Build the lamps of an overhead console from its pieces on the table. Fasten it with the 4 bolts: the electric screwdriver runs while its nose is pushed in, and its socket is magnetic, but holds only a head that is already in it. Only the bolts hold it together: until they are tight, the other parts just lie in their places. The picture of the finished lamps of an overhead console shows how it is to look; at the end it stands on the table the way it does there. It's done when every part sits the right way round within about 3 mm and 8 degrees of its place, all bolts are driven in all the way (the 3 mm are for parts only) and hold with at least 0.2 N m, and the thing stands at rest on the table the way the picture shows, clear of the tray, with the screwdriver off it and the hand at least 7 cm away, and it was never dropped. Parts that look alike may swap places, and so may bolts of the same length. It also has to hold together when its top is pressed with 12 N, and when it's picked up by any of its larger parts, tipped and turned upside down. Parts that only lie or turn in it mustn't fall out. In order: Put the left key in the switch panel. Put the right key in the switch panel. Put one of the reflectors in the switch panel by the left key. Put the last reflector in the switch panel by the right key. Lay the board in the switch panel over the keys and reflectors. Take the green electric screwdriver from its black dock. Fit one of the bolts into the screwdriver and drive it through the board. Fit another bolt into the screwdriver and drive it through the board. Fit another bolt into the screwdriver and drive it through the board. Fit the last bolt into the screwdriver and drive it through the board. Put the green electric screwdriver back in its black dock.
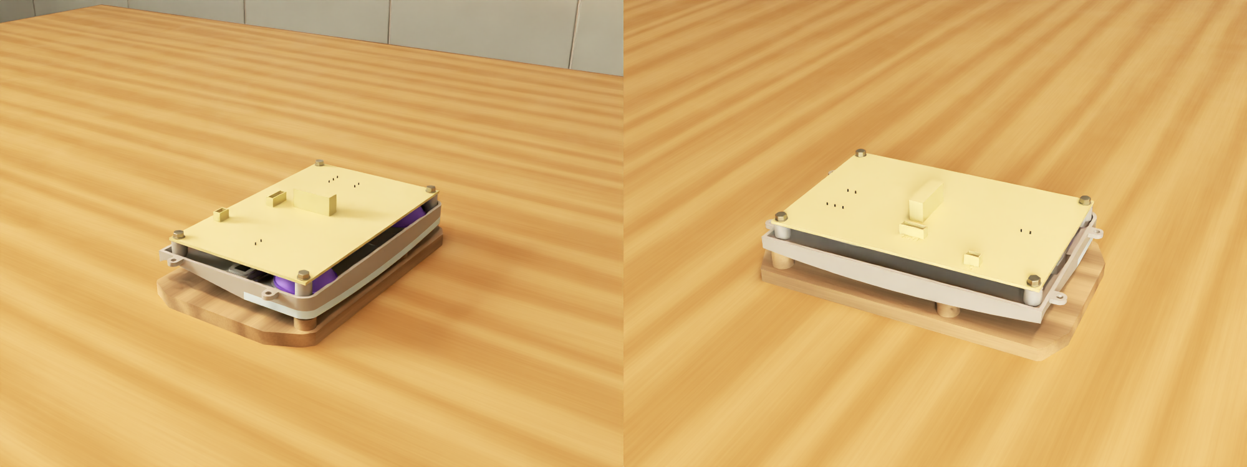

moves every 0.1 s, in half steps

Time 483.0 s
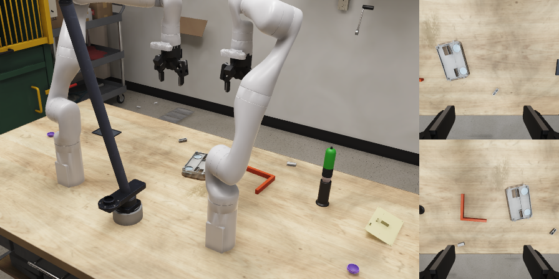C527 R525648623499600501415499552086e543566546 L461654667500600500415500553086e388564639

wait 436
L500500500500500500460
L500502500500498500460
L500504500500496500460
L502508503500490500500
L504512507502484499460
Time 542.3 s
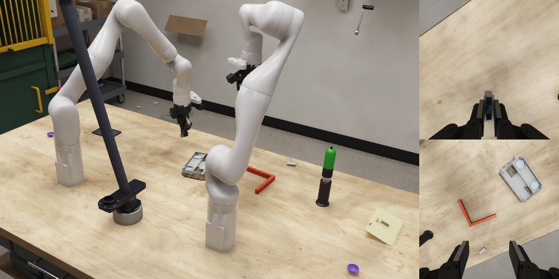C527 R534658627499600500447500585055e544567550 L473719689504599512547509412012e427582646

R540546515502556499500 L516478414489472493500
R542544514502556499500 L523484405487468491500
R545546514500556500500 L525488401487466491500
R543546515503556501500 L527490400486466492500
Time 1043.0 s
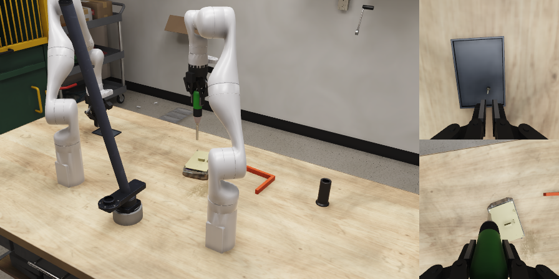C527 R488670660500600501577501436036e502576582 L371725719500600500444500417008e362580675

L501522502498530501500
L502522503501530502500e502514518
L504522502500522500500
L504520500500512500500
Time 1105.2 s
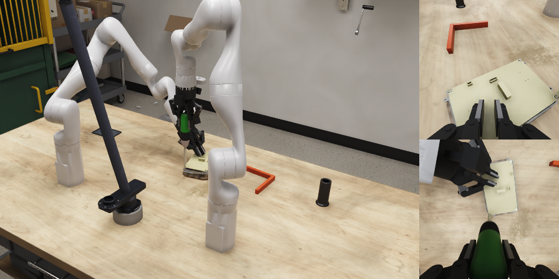C527 R477680627499600500587501451036e504565562 L492722649551566445427501432015e396613700

R500490500
hold
hold
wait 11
R502496499
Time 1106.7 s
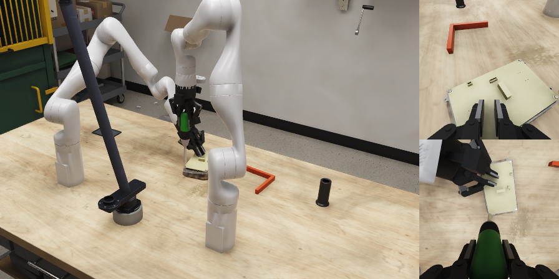C527 R477680627499600500587501451036e504565562 L492722649551566445427501432015e396613700

R502494499
R506490498500498500500
R513488499500494500500
R528486499500490500500
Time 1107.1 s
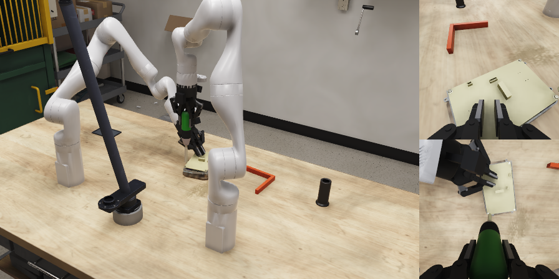C527 R479678627499600500588501453036e505565561 L492722649551566445427501432015e396613700

R544488498500486500500
R561492499500484500500
R571496500500480500500
R573498503500478500500
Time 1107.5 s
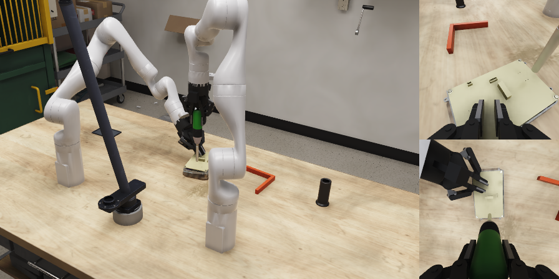C527 R491677627499600500594501465036e510564558 L492722649551566445427501432014e396613700

R570496513500476500500
R562494527500474500500
R551496546500472500500
R536498565500472500500
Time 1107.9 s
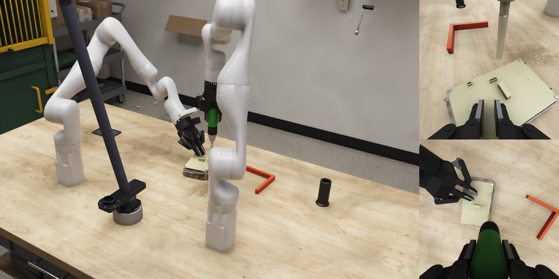C527 R504676633499600500599501484036e514565561 L492722649551566445427501432014e396613700

R524500579502472499500
R519504583502474499500
R513510570500478500500
R509514551500484500500
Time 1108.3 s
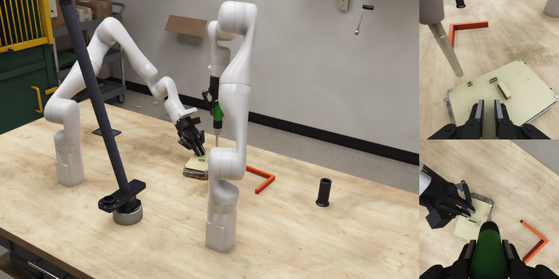C527 R509678649499600499600501503036e517572575 L492722649551566445427501432014e396613700

R503514531503490501500
R502512515
R502506506
R501502502
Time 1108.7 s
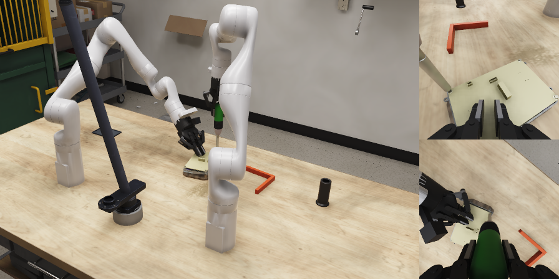C527 R509680654499600500600501508036e518574579 L492722649551566445427501432014e396613700

hold
R500498500
R500498500500498500500
hold
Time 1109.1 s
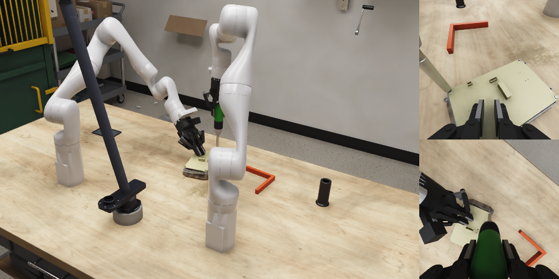C527 R509681654499600501600501509036e518574579 L492722649551566445427501432014e396613700

hold
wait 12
R500502500
R500506500
R502510499
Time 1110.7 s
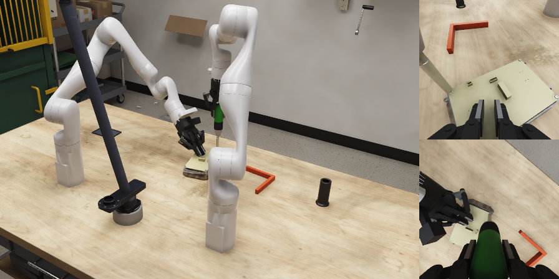C527 R509681654499600500600501509036e518574580 L492722649551566445427501432014e396613700

R502508499
R500506500
R500504500
R498506501
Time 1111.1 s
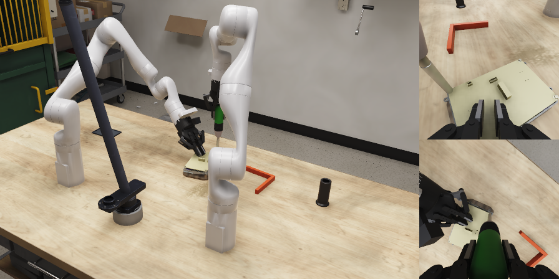C527 R510683654499600500600501509036e519574580 L492722649551566445427501432014e396613700

R500508500
R500510500
R500510500
R500510500
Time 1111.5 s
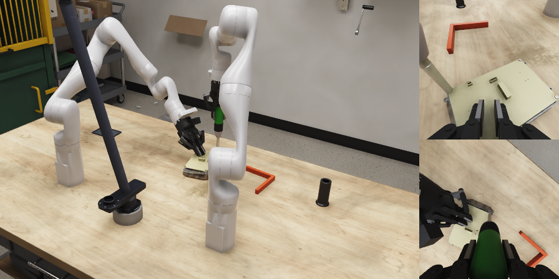C527 R510683654499600500600501509036e518575580 L492722649551566445427501432014e396613700

hold
R500510500
R500508500
R500514500
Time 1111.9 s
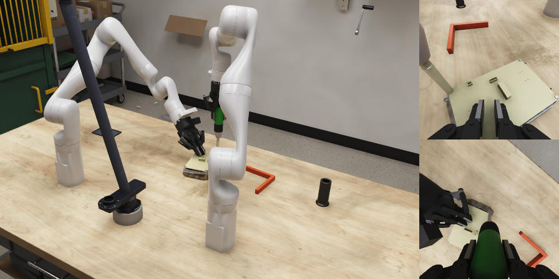C527 R509684654499600500600501510036e519575581 L492722649551566445427501432014e396613700

R499514498
R500508500
R500502500
R500500500
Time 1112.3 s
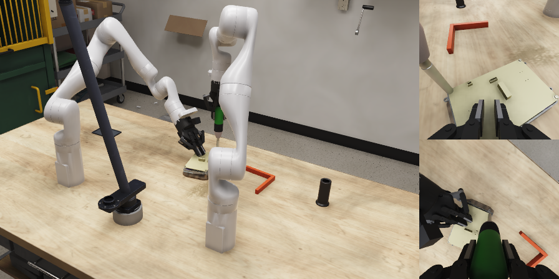C527 R510684654499600500600501509036e518575581 L492722649551566445427501432014e396613700

R499500498
hold
hold
R500508500
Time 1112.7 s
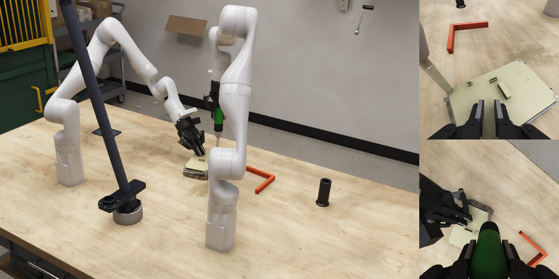C527 R509683654499600500600501509036e518575580 L492722649551566445427501432014e396613700

R500512500
R500516500
R500516500
R501516502
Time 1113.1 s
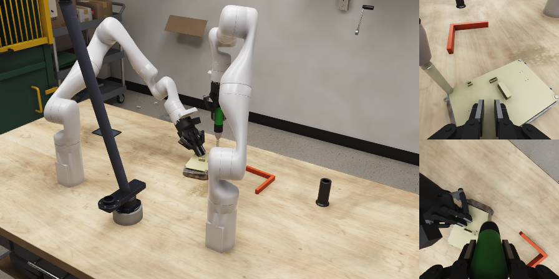C527 R509684654499600500600501509036e518575581 L492722649551566446427501432014e396613700

R501516502
R500516500500496500500
R500514500502492499500
R500508500
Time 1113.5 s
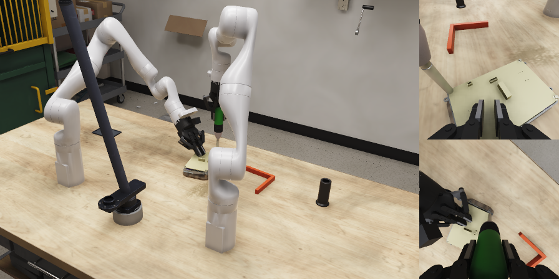C527 R509684654499600500599501512036e519575581 L492722649551566446427501432014e396613700

R500502500
R500496500
R500494500
R500494500
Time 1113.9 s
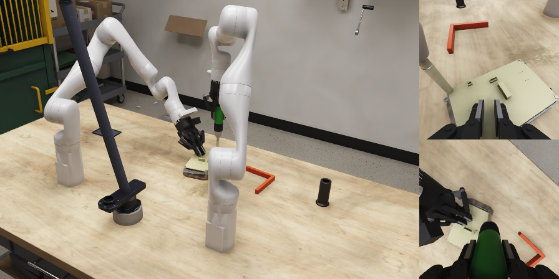C527 R509683654499600500599501512036e518575581 L492722649551566446427501432014e396613700

R500490500
R501484502
R501478502
R501482502
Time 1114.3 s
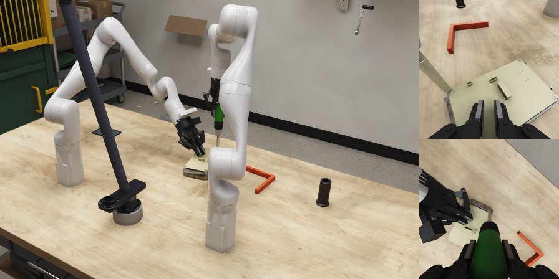C527 R509681654499600501599501512036e518574580 L492722649551566446427501432014e396613700

R502488499
hold
hold
hold
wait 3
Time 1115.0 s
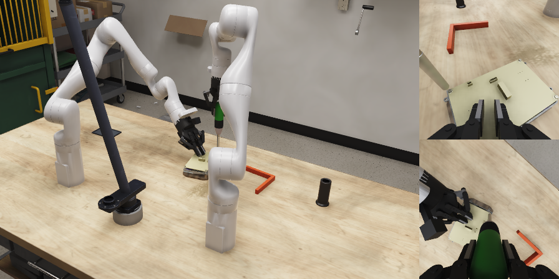C527 R510680654499600500599501512036e518574579 L492722649551566446427501432014e396613700

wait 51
R500494500
R502488499
R503478498 L498518501
R508470495 L494512502
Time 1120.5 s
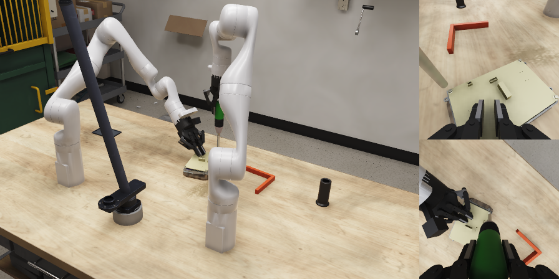C527 R510677653499600500599501512036e518573578 L492722649551566445427501432014e396613700

R518462487 L487500506
R531460478 L475484509
R547464463501498502500 L459464514
R562472451 L448450512500500500540
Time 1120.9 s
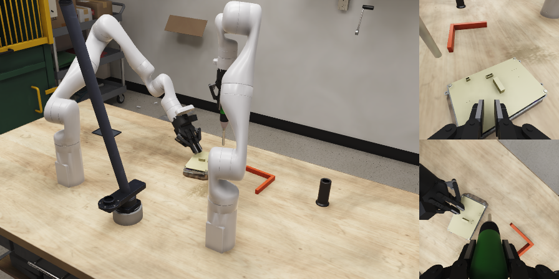C527 R516670648499600501599501513036e521570572 L487718651551567446427501432014e392608699

R572478442 L428452510500500500540
R577482439 L416454506500500500540
R581484437 L414456502500502500540e426448469
R584482438 L421464503498502501530
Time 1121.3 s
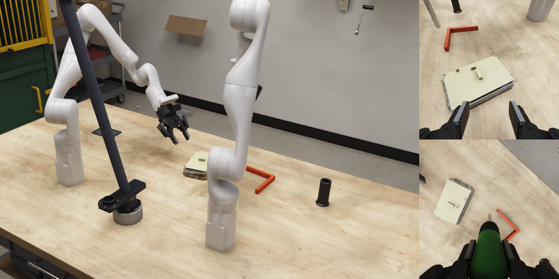C527 R533666636499600501599501513036e524565559 L470708652551567446427501432054e375597693

R585482436 L437472505
R586482434497498499500 L454482503
R581484434 L476490499
R579484434 L487496499500500500500
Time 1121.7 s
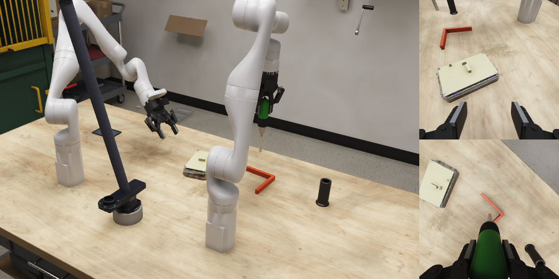C527 R551663622499600501599501515036e526563549 L460704653551567446427500432070e366592689

R576486430
R576484433
R578484436
R579484438500500500500
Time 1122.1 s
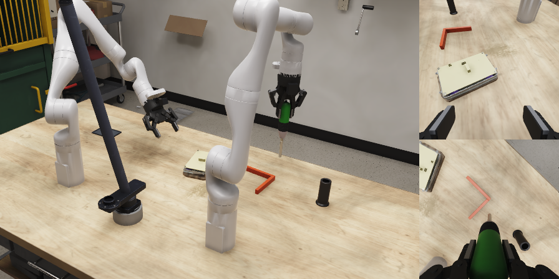C527 R568660607499600500599501515036e527561543 L459704653551567446427500432086e365592689

R580486440
R582488439
R584488438
R584488438500498500500
